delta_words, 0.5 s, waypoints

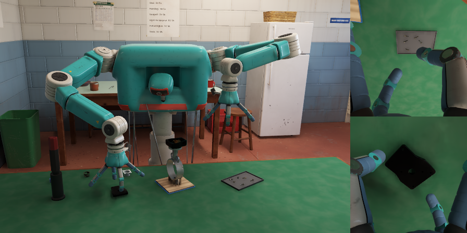R -205 544 1043, 1 100 0, 41 0 -91, 81, tips 0 -47 123, 96 0 109, 0 47 123, -96 0 109. L 212 348 1188, 0 100 0, 14 0 99, 32, tips 0 23 123, 90 0 114, 0 -22 123, -96 0 108. Base. Camera 587, 0 27 96, 100 -1 0

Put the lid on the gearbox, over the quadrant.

R right 2 down 32 away 1 tipaway 0 open 1t500500500i500500500m500500500r500500500 L right 0 close 1i505500495m500500500r500500500 B500500500
